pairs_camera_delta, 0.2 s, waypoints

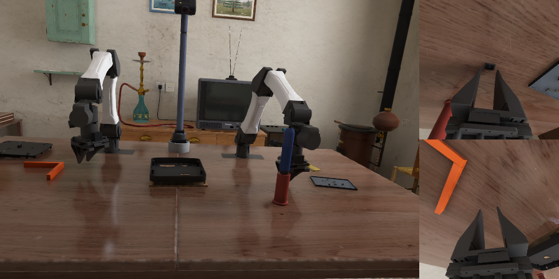R -450 71 1040, -5 97 24, 55 -17 82, 31. L 276 143 1069, -4 98 21, 98 0 19, 30. Camera 386, 7 -97 -23

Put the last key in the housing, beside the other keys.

R: position x=+0 y=+0 z=+0 rotation rx=-0.1 ry=+0.0 rz=+0.1 | L: position x=+0 y=+3 z=+1 rotation rx=+0.7 ry=-0.1 rz=+0.7
